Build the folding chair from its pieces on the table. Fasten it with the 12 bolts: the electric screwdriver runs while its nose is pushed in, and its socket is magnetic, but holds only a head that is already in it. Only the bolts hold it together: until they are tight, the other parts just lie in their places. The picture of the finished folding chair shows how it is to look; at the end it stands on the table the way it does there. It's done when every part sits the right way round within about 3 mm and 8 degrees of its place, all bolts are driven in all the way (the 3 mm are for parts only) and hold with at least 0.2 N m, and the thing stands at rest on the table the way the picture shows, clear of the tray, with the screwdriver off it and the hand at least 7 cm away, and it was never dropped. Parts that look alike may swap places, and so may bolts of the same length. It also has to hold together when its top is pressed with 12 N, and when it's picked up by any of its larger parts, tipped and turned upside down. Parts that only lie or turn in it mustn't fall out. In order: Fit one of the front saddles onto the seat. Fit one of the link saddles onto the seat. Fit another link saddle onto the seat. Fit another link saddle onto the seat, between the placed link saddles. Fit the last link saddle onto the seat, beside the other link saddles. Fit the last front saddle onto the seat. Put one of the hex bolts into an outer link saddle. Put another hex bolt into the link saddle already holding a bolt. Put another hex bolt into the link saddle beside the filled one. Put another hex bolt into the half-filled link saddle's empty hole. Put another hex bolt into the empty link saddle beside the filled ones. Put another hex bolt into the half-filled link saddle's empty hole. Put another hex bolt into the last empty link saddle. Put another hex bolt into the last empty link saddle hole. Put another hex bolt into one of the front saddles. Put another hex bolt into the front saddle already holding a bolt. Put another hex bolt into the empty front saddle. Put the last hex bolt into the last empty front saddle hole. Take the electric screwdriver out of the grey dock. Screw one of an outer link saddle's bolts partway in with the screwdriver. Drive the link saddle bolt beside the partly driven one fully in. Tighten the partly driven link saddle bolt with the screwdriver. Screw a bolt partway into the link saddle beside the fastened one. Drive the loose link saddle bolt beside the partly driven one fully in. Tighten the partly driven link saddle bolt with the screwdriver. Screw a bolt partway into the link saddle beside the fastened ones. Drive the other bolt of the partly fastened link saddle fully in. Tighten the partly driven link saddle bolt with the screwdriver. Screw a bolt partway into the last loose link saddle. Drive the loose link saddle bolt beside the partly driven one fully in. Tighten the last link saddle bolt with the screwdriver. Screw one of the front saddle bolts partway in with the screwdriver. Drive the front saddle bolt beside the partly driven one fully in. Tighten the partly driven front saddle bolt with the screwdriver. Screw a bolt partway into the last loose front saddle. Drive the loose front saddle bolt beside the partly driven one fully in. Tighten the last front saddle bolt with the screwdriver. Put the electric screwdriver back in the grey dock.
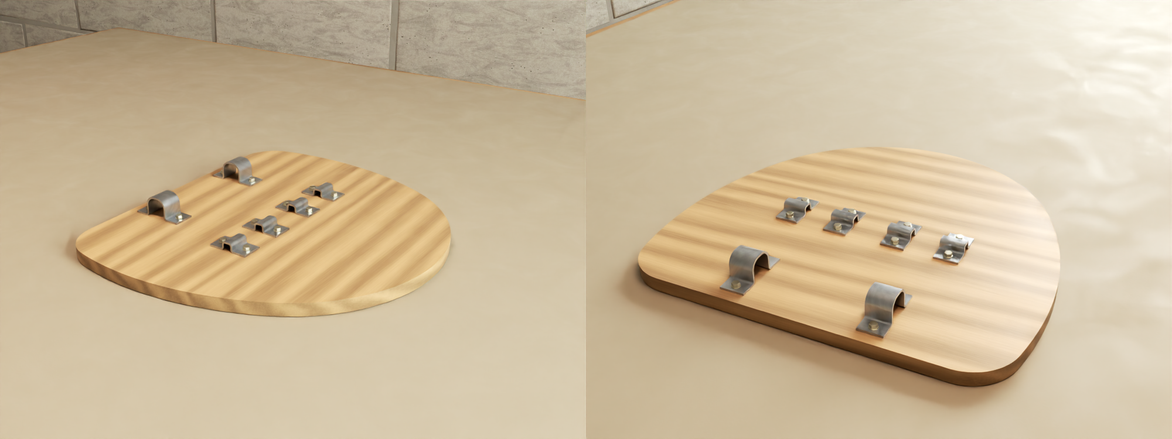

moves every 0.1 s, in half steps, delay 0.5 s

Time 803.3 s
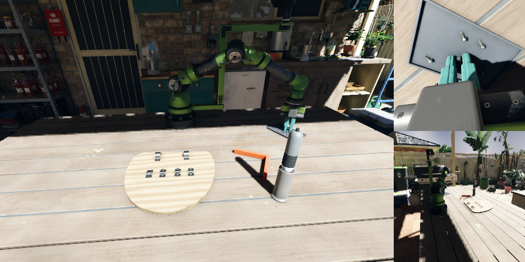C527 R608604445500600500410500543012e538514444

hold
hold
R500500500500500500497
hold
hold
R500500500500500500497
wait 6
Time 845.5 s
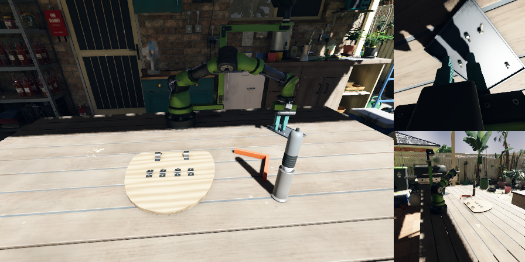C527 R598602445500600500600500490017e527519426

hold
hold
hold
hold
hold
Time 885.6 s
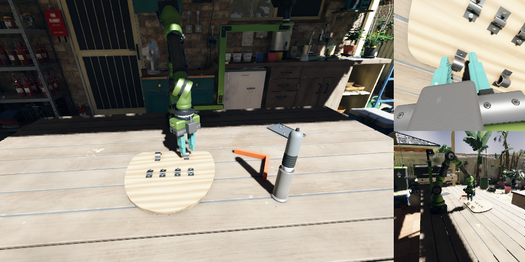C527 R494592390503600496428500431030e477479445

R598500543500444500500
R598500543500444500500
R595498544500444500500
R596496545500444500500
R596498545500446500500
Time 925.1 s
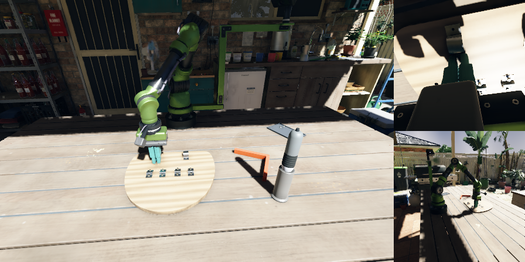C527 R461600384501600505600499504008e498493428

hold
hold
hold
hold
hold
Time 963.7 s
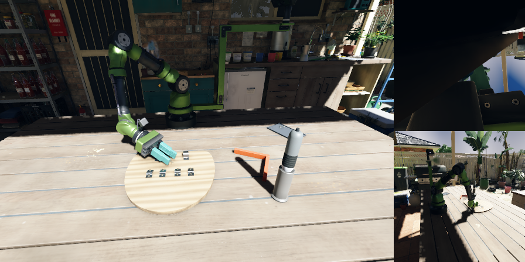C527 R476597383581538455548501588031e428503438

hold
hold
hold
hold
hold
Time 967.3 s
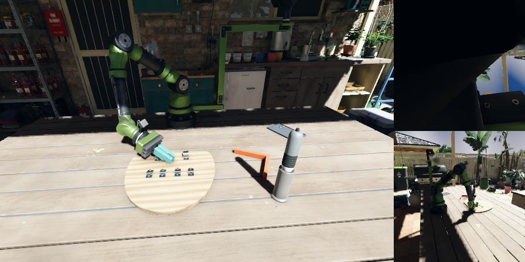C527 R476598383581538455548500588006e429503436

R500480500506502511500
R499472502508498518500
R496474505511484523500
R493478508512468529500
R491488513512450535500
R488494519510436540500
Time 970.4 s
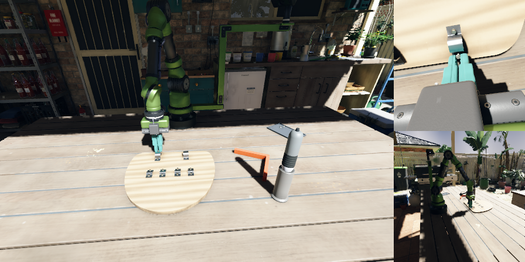C527 R460598399500600495400500495006e465478448

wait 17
R499502502
R497506503
R498508506
R497508503
R500508500
hold
hold
R501502498
hold
R500502497
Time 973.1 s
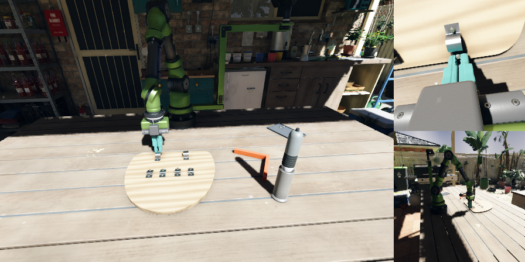C527 R460600400500600495400500495006e465479448

hold
R501500496
hold
R500502497
hold
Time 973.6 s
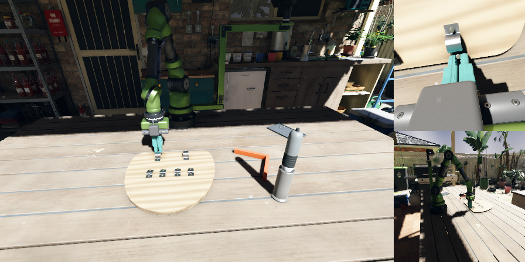C527 R460600400500600495400500495006e465479448

R501502498
hold
hold
R502502501
R500502503
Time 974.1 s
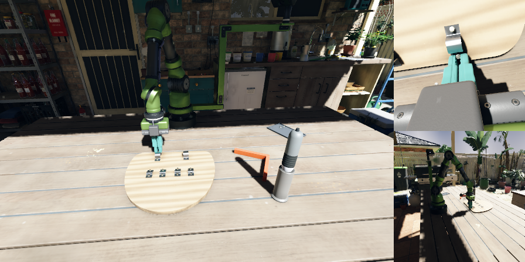C527 R460600399500600495400500495006e465479447

hold
R499502502
R497502500
hold
R498502499500500500500
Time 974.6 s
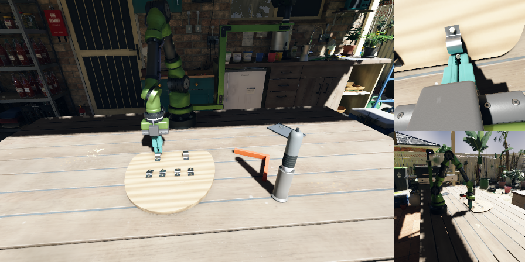C527 R460600399500600494400500495006e465479447

R501502498
hold
R503500500
hold
R500502503
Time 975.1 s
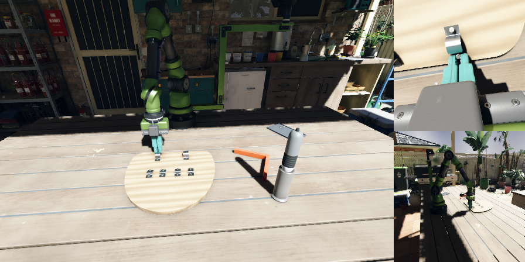C527 R460600399500600495400500495006e465479447

hold
R499502502
hold
hold
hold
hold
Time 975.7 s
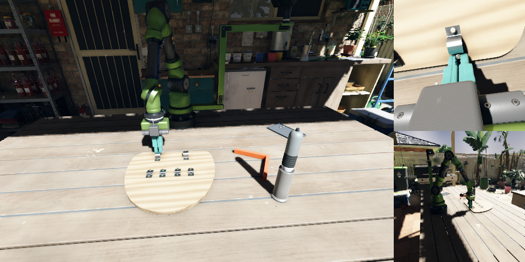C527 R460600399500600494400500495006e465479447

hold
Re518500495
R499502502
R499502504
R500502506
R500502506
hold
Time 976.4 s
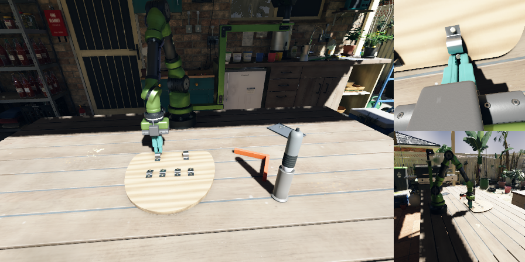C527 R460600399500600494400500495006e466479447

hold
hold
R500502500
hold
R501500498
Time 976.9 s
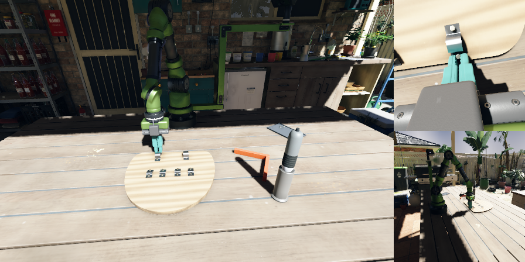C527 R460600400500600494400500495006e467479447

hold
R500502497
hold
hold
hold
R500500497
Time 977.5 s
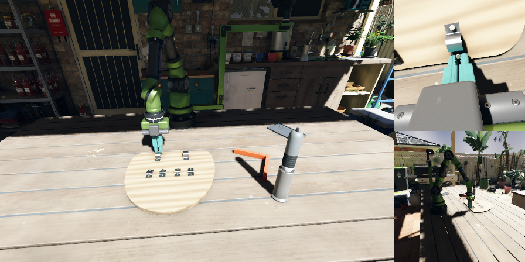C527 R460600400500600495400500495006e467479447

hold
R500500500
hold
hold
hold
hold
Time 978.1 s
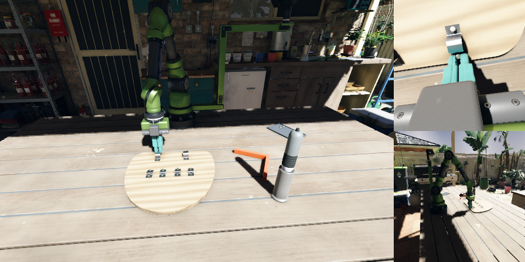C527 R460600399500600495400500495006e467479447

R497500500
R496502502
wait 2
R500502503
R499502502
hold
R500502500
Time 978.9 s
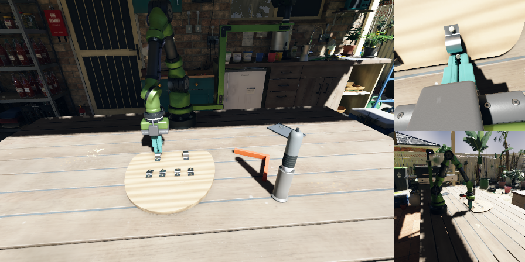C527 R460600399500600494400500495006e467479447

hold
R500502497
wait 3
R500500497
hold
R501502498
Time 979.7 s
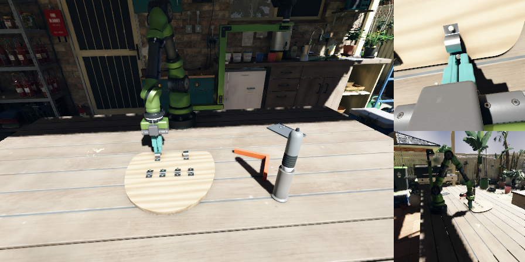C527 R459600399500600495400500495006e467479447

hold
hold
hold
hold
Re511500496
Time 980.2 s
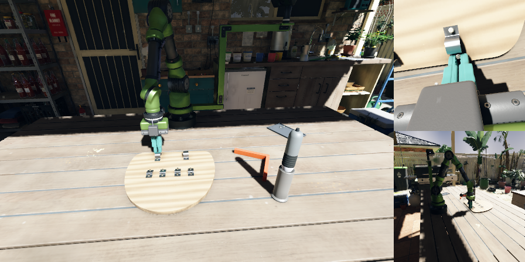C527 R459600399500600495400500495006e467479447

hold
R502502504
R502502507
R502502507
R500502506
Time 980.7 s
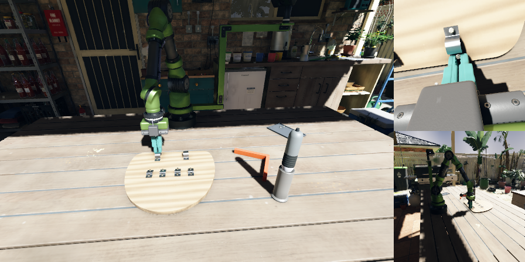C527 R459600399500600494400500495006e468479446

hold
R502502501
hold
R501502498
hold
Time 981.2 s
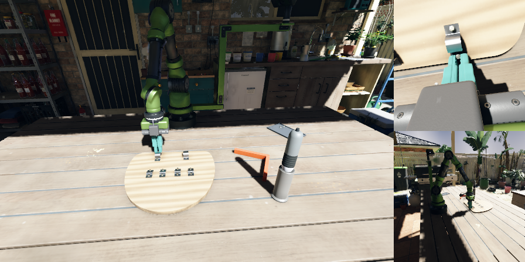C527 R460600400500600494400500495006e469478447

R500500497
hold
R500502497
R500502497
R501502496
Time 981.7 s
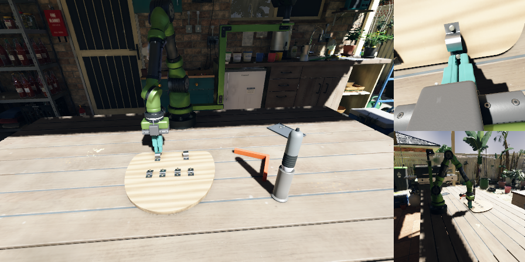C527 R460600400500600494400500495006e469478447

hold
R500500497
hold
hold
R500502500
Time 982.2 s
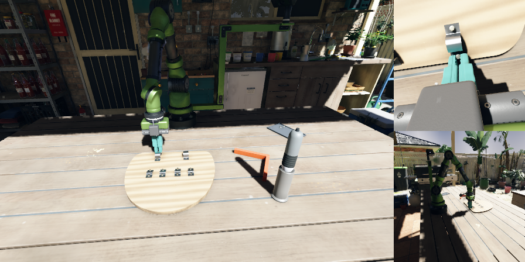C527 R460600399500600495400500495006e469479447

hold
hold
hold
hold
hold
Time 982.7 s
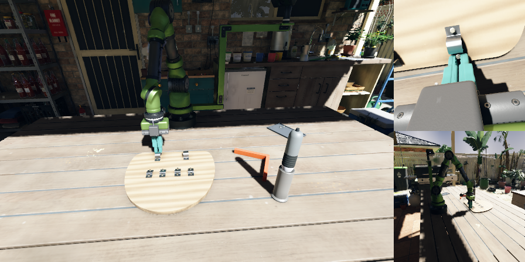C527 R460600399500600495400500495006e469479446

hold
hold
R502502501
R505502504
hold
R503500503
hold
R500502500
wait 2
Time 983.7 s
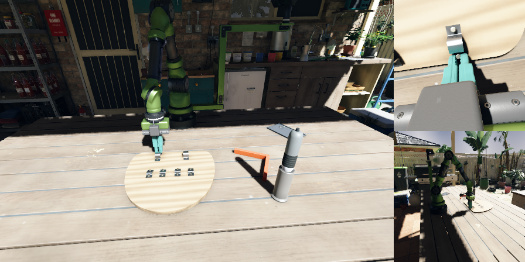C527 R460600399500600494400500495006e469479447

R500502497
hold
hold
R500500497
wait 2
R500502500
hold
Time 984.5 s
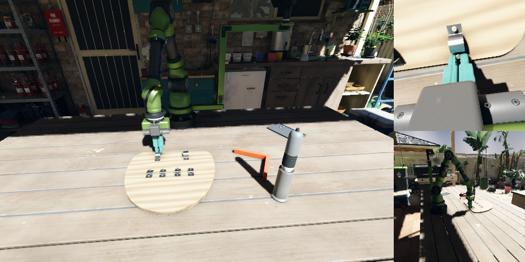C527 R461600399500600495400500495006e469479447

hold
hold
hold
hold
hold
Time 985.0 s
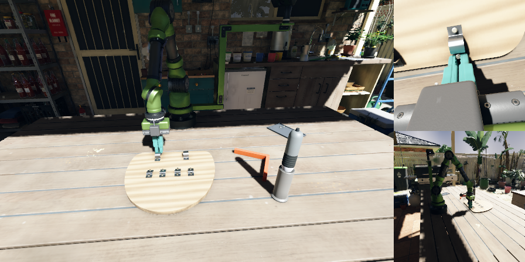C527 R461600399500600495400500495006e469479446

R499502502
R495502503
R490502505
R492502503
R497500503
R499500502
hold
R500502500
R500502500
hold
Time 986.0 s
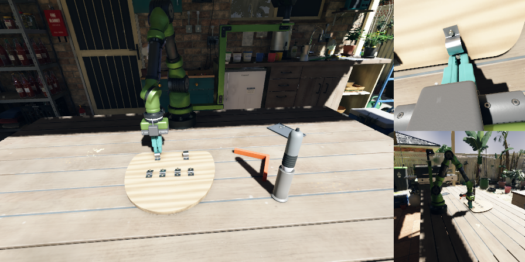C527 R459600400500600494400500495006e468479447

hold
R501502498
hold
R500502497
hold
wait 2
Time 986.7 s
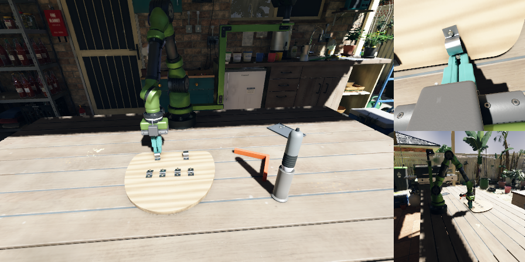C527 R459600400500600495400500495006e468479446

hold
R501500498
hold
hold
Re508500497
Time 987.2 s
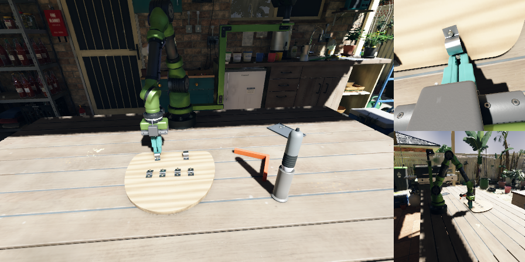C527 R459600399500600495400500495006e468479446

hold
R500502497
hold
R500502497
R501502498
hold
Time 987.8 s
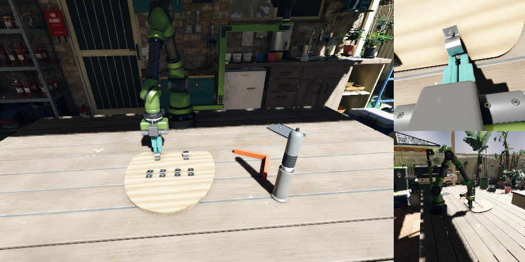C527 R459600399500600495400500495006e469479446

R502502501
R500502503
hold
R497502503
R497502500
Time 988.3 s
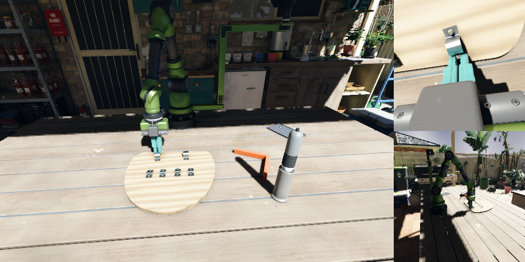C527 R459600399500600495400500495006e469479446

hold
R500502497
hold
hold
R501502498
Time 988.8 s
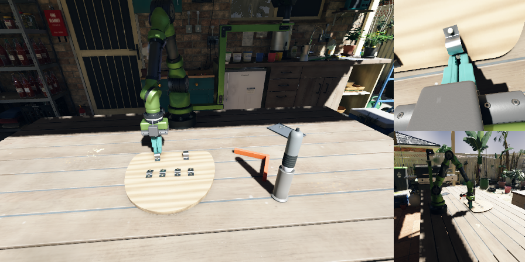C527 R459600399500600494400500495006e469479446

R503502500
R502502501
hold
hold
R499502502
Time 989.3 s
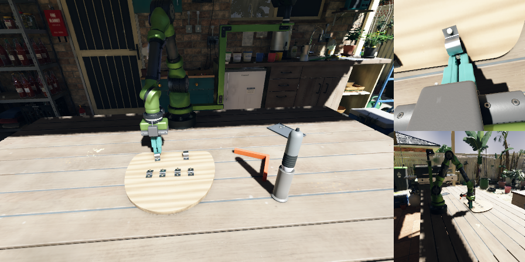C527 R459600399500600495400500495006e469479446

hold
hold
hold
hold
hold
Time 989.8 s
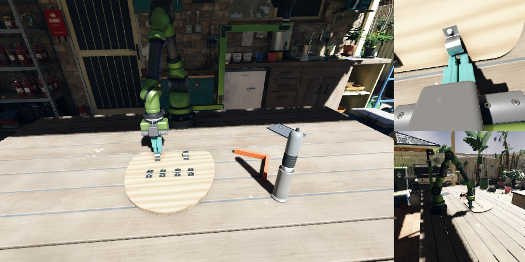C527 R459600399500600494400500495006e469479446

hold
R502502501
R504502501
hold
hold
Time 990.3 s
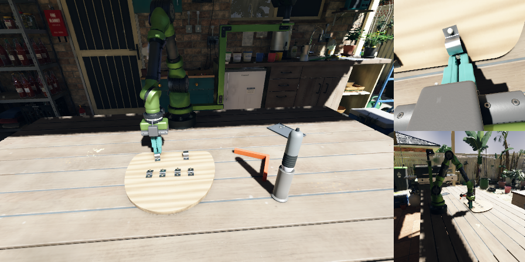C527 R459600399500600494400500495006e469479446

R502500501
R500500503
hold
R497502500
hold
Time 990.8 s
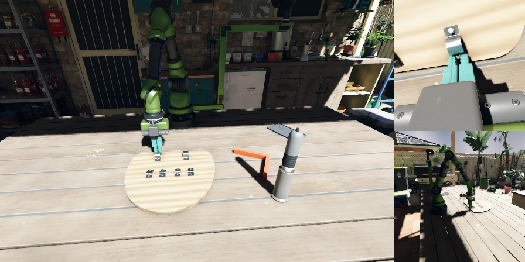C527 R460600399500600494400500495006e469479446

R497502497
R498502496500500500504
R500504497
hold
R503504500
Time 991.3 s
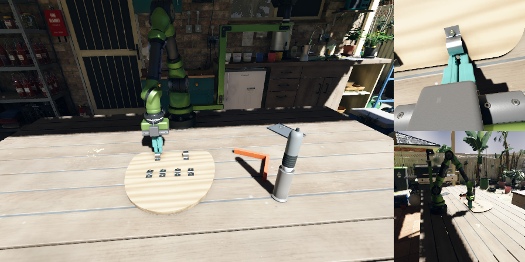C527 R460601399500600495400500495006e469479445

R504504501
R504502501
R503502503
hold
R499500502
